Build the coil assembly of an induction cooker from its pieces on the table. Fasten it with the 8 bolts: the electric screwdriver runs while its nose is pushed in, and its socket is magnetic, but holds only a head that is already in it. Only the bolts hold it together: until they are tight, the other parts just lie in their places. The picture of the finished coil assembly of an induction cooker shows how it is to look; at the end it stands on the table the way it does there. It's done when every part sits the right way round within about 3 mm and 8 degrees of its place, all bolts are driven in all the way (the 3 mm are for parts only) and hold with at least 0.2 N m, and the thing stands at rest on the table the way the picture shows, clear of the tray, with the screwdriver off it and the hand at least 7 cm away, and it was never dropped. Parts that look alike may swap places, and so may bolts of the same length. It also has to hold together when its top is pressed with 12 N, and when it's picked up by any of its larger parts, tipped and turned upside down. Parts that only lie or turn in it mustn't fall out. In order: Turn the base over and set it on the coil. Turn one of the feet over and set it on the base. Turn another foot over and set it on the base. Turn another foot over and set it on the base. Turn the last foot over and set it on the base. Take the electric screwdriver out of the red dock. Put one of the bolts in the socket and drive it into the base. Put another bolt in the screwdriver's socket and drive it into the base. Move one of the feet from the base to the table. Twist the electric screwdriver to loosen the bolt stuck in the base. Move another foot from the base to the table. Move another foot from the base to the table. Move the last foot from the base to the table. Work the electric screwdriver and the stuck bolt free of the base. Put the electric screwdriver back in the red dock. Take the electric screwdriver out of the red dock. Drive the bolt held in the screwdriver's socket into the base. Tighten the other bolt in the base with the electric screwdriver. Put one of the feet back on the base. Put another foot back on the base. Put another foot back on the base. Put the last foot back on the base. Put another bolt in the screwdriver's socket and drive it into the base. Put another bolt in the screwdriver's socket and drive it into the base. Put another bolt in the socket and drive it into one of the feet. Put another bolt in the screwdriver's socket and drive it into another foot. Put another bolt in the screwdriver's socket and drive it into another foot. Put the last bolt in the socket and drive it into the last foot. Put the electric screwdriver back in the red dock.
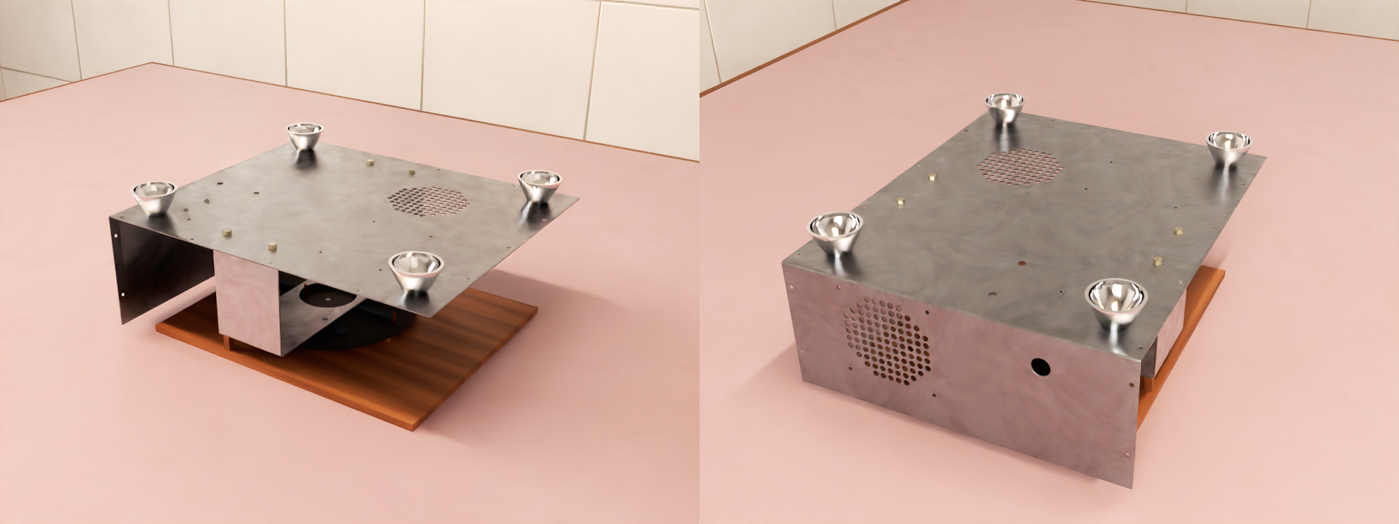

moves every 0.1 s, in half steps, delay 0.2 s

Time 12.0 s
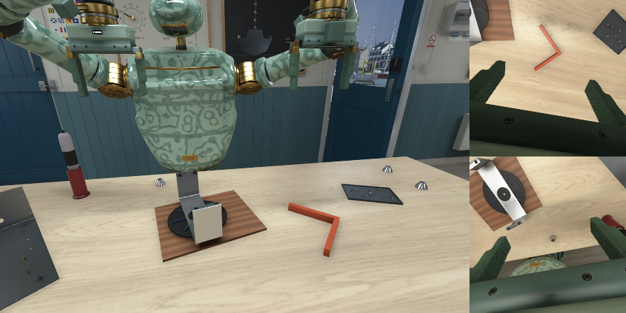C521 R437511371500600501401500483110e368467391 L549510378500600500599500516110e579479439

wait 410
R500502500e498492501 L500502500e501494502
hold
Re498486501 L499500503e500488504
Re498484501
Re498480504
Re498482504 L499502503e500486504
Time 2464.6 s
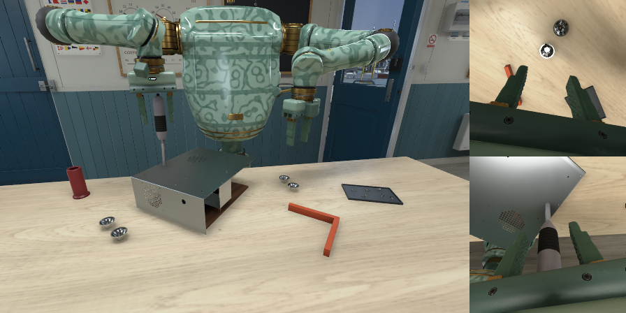C521 R448532400497599510406501467057e382469418 L548551411498600503580500559054e614482439

hold
hold
hold
hold
hold
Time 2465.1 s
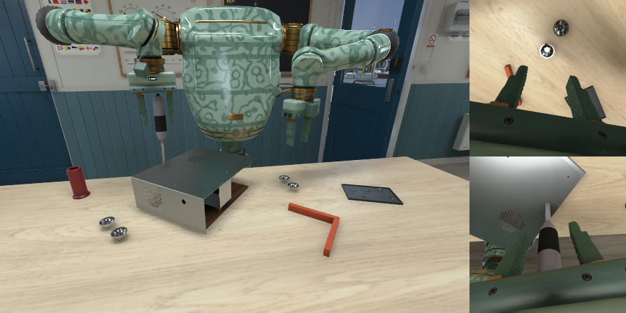C521 R448532400497599510406501467057e382469418 L548551411498600503580500559054e614482439

hold
hold
hold
hold
hold
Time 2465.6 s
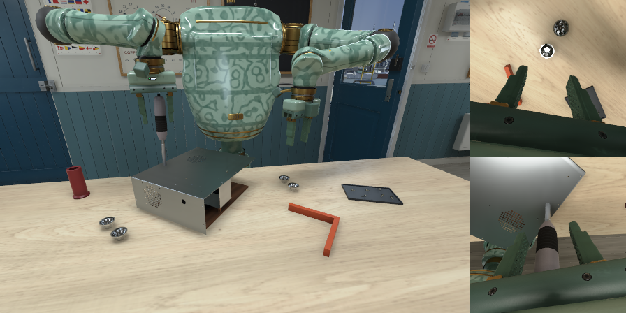C521 R448532400497599510406501467057e382469418 L548551411498600503580500559054e614482439

hold
hold
hold
hold
hold
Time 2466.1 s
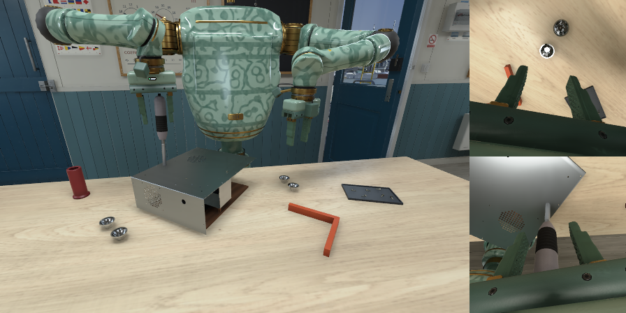C521 R448532400497599510406501467057e382469418 L548551411498600503580500559054e614482439

hold
hold
hold
hold
hold
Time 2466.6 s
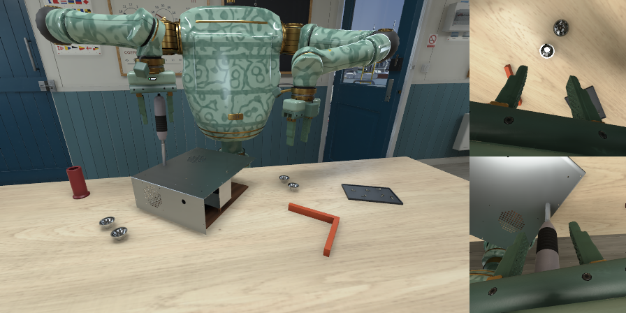C521 R448532400497599510406501467057e382469418 L548551411498600503580500559054e614482439

hold
hold
hold
hold
hold
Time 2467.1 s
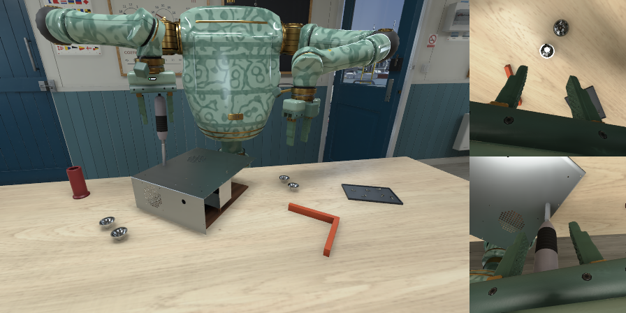C521 R448532400497599510406501467057e382469418 L548551411498600503580500559054e614482439

hold
hold
hold
hold
hold
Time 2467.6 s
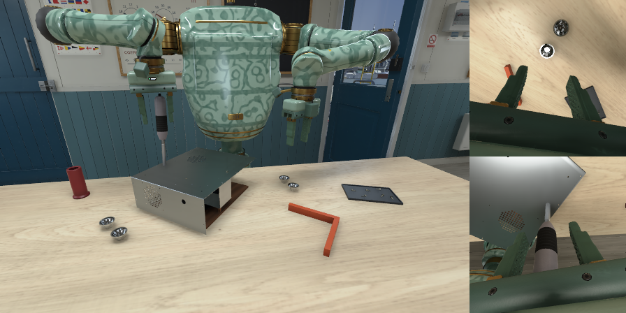C521 R448532400497599510406501467057e382469418 L548551411498600503580500559054e614482439

hold
hold
hold
hold
hold
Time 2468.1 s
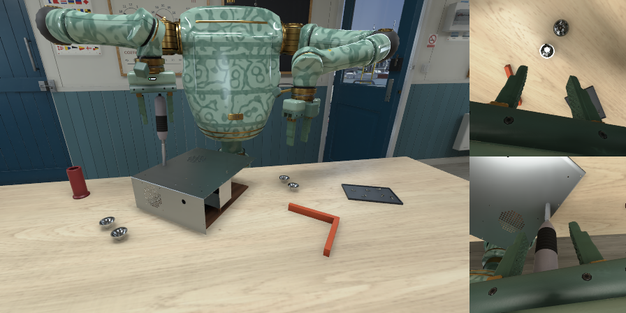C521 R448532400497599510406501467057e382469418 L548551411498600503580500559054e614482439

hold
hold
hold
hold
hold
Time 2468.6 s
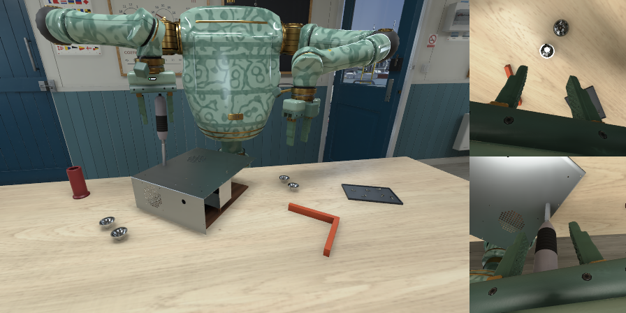C521 R448532400497599510406501467057e382469418 L548551411498600503580500559054e614482439

hold
hold
hold
hold
hold
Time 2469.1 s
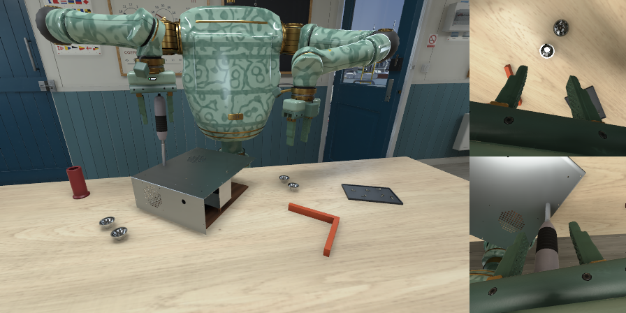C521 R448532400497599510406501467057e382469418 L548551411498600503580500559054e614482439

hold
hold
hold
hold
hold
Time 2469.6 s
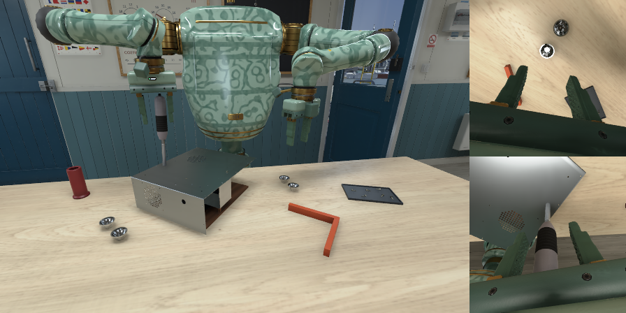C521 R448532400497599510406501467057e382469418 L548551411498600503580500559054e614482439

hold
hold
hold
hold
hold
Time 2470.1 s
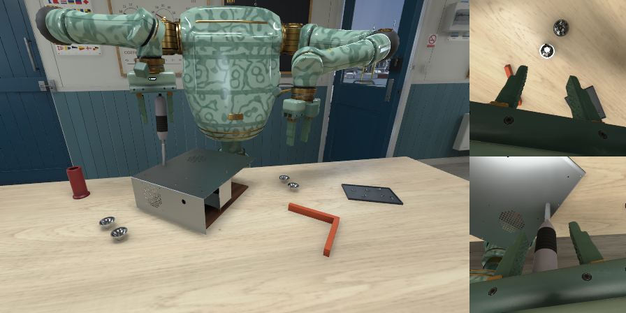C521 R448532400497599510406501467057e382469418 L548551411498600503580500559054e614482439

hold
hold
hold
hold
hold
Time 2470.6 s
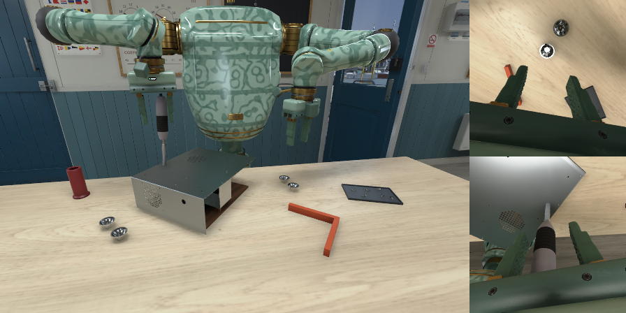C521 R448532400497599510406501467057e382469418 L548551411498600503580500559054e614482439

hold
hold
hold
hold
hold
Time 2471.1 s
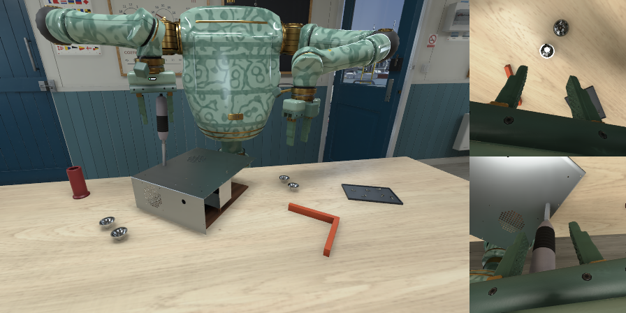C521 R448532400497599510406501467057e382469418 L548551411498600503580500559054e614482439

hold
hold
hold
hold
hold
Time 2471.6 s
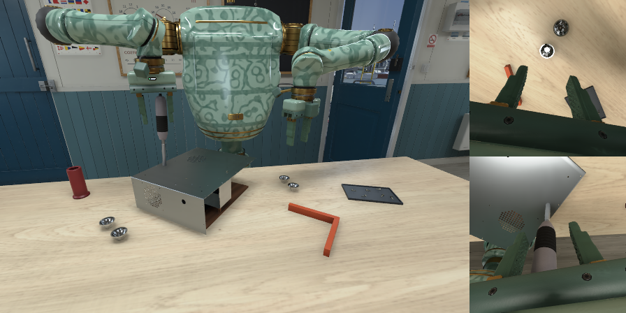C521 R448532400497599510406501467057e382469418 L548551411498600503580500559054e614482439

hold
hold
hold
hold
hold
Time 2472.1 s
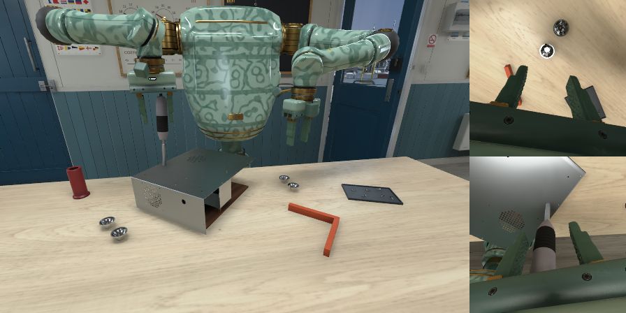C521 R448532400497599510406501467057e382469418 L548551411498600503580500559054e614482439

hold
hold
hold
hold
hold
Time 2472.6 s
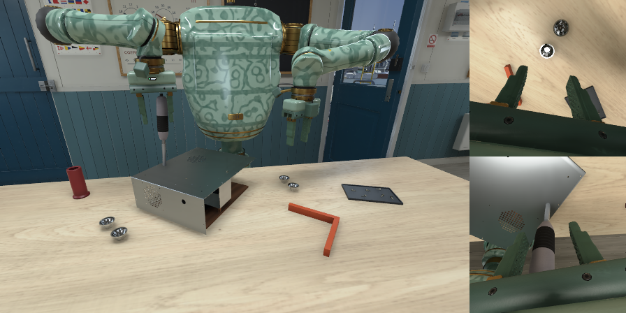C521 R448532400497599510406501467057e382469418 L548551411498600503580500559054e614482439

hold
hold
hold
hold
hold
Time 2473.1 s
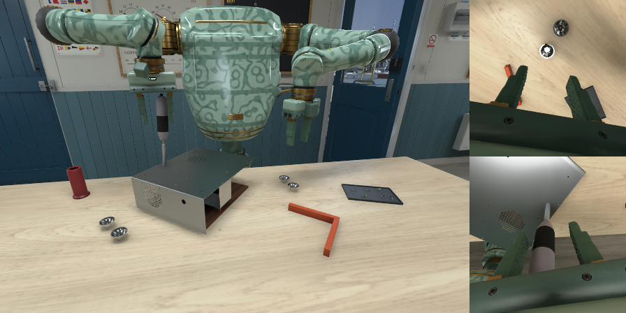C521 R448532400497599510406501467057e382469418 L548551411498600503580500559054e614482439

hold
hold
hold
hold
hold
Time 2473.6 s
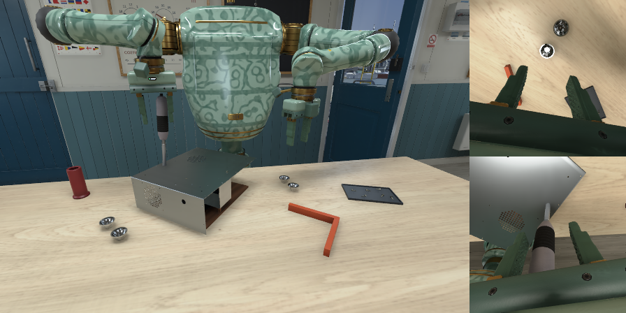C521 R448532400497599510406501467057e382469418 L548551411498600503580500559054e614482439

hold
hold
hold
hold
hold
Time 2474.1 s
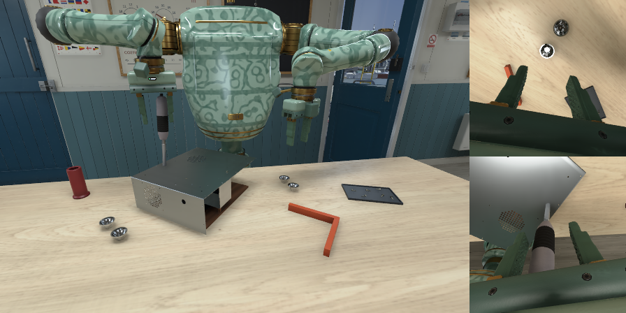C521 R448532400497599510406501467057e382469418 L548551411498600503580500559054e614482439

hold
hold
hold
hold
hold
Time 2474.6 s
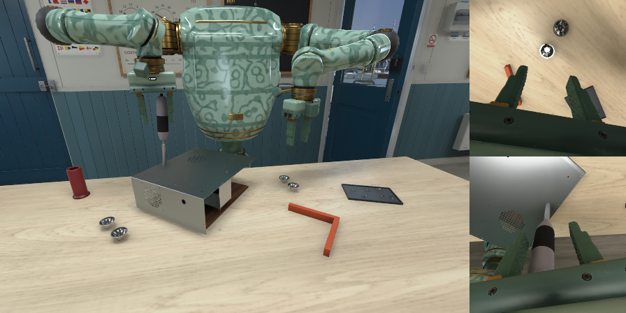C521 R448532400497599510406501467057e382469418 L548551411498600503580500559054e614482439

hold
hold
hold
hold
hold
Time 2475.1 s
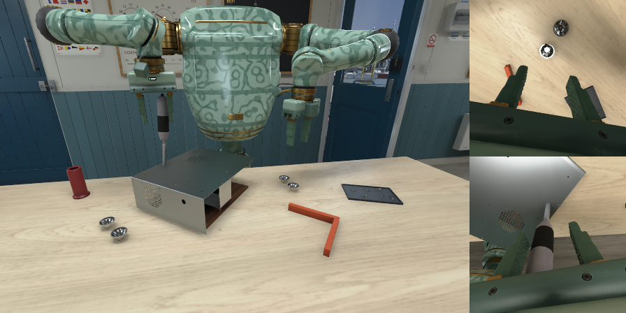C521 R448532400497599510406501467057e382469418 L548551411498600503580500559054e614482439

hold
hold
hold
hold
hold
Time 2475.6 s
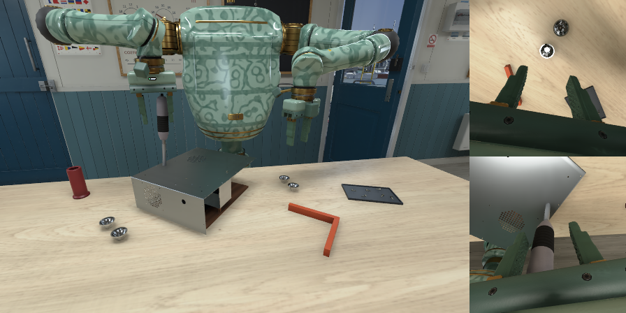C521 R448532400497599510406501467057e382469418 L548551411498600503580500559054e614482439

hold
hold
hold
hold
hold
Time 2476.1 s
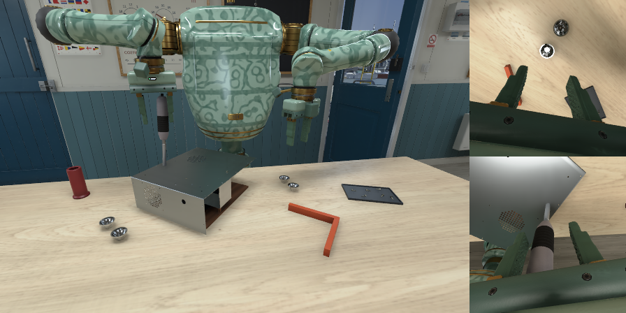C521 R448532400497599510406501467057e382469418 L548551411498600503580500559054e614482439

hold
hold
hold
hold
hold
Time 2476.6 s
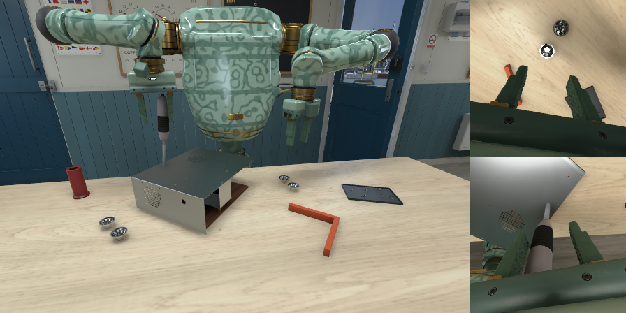C521 R448532400497599510406501467057e382469418 L548551411498600503580500559054e614482439

hold
hold
hold
hold
hold
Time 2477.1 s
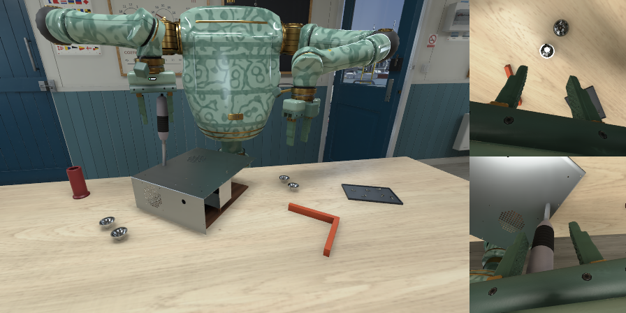C521 R448532400497599510406501467057e382469418 L548551411498600503580500559054e614482439

hold
hold
hold
hold
hold
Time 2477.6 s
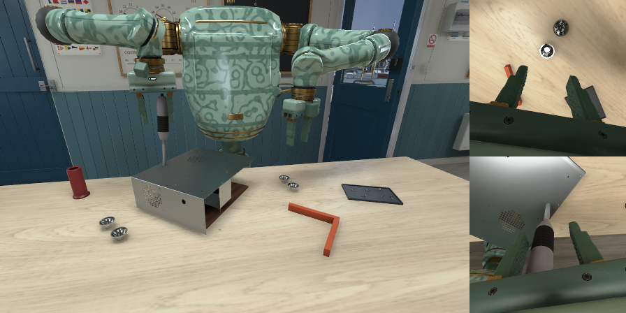C521 R448532400497599510406501467057e382469418 L548551411498600503580500559054e614482439

hold
hold
hold
hold
hold
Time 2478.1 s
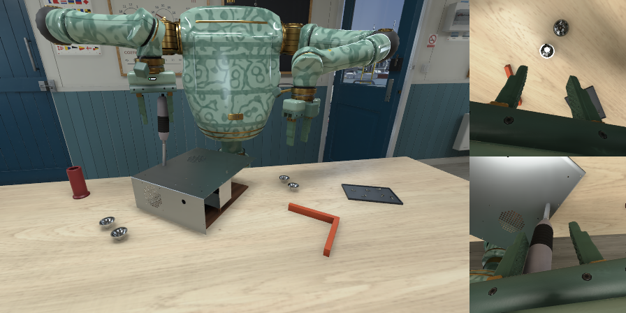C521 R448532400497599510406501467057e382469418 L548551411498600503580500559054e614482439

hold
hold
hold
hold
hold
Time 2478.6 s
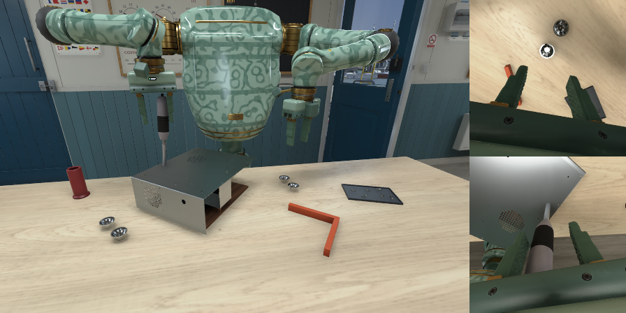C521 R448532400497599510406501467057e382469418 L548551411498600503580500559054e614482439

hold
hold
hold
hold
hold
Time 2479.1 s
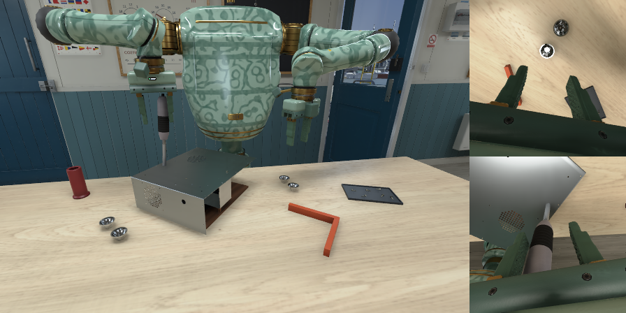C521 R448532400497599510406501467057e382469418 L548551411498600503580500559054e614482439

hold
hold
hold
hold
hold
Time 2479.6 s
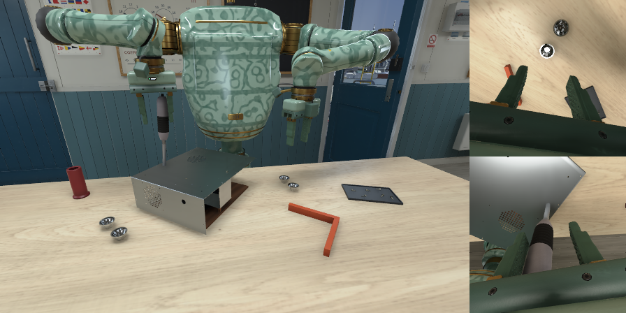C521 R448532400497599510406501467057e382469418 L548551411498600503580500559054e614482439

R498498501500500500516
hold
hold
R501500502
hold
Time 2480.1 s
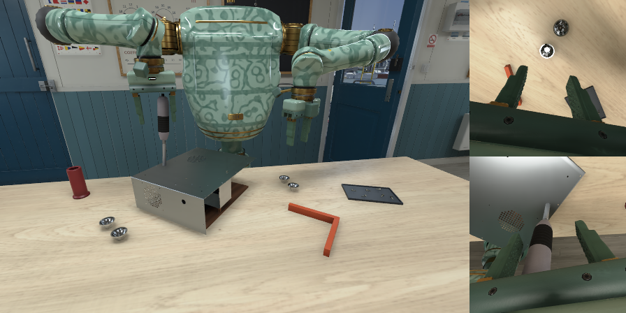C521 R448531400497599511406501467073e382469418 L548551411498600503580500559054e614482439

R502500503496498500500
R502500508492498502500
R503502512490500503500
R504502514488500503500
R503502517486500504500
